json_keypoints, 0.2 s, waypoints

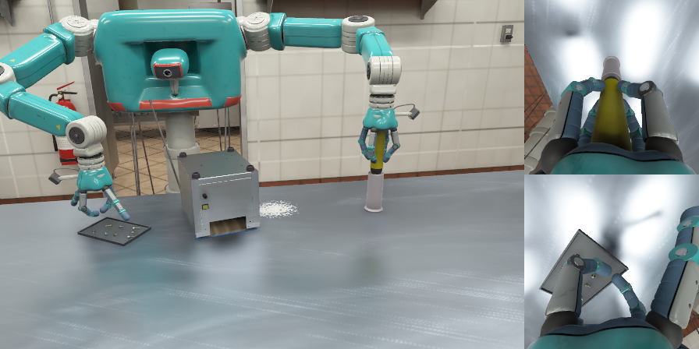R 432 -193 788, 0 0 -100, -79 61 0, 5, tips 0 -9 112, 96 0 108, 0 10 111, -96 0 109. L 478 516 908, 0 0 -100, 71 70 0, 28, tips 0 20 123, 20 0 123, 0 -22 124, -21 0 123. Base. Camera 1456 86 1229, -93 13 -33, 14 99 -2
{"right": {"points": [432.2, -192.3, 907.9, 442.4, -200.6, 787.9, 422.2, -185.1, 787.9], "thumb": [0.0, -9.2, 111.5], "index": [95.8, 0.0, 108.5], "middle": [0.0, 9.6, 111.1], "ring": [-96.0, 0.0, 108.8]}, "left": {"points": [478.0, 515.8, 1028.3, 494.7, 533.1, 908.3, 460.4, 499.5, 908.3], "thumb": [0.0, 19.6, 123.4], "index": [20.4, 0.0, 123.3], "middle": [0.0, -21.8, 123.5], "ring": [-21.1, 0.0, 123.0]}, "base": [0.0, 0.0, 0.000]}

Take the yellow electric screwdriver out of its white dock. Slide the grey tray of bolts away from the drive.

{"right": {"points": [432.3, -192.2, 907.9, 442.5, -200.5, 788.0, 422.2, -185.0, 787.9], "thumb": [0.0, -9.1, 111.4], "index": [95.9, 0.0, 108.4], "middle": [0.0, 9.6, 111.0], "ring": [-96.6, 0.0, 108.5]}, "left": {"points": [478.0, 515.7, 1026.8, 488.2, 526.7, 906.8, 466.5, 505.4, 906.9], "thumb": [0.0, -8.7, 104.4], "index": [-20.5, 0.0, 91.7], "middle": [0.0, 18.2, 92.6], "ring": [19.9, 0.0, 92.0]}, "base": [0.1, 0.0, 0.000]}
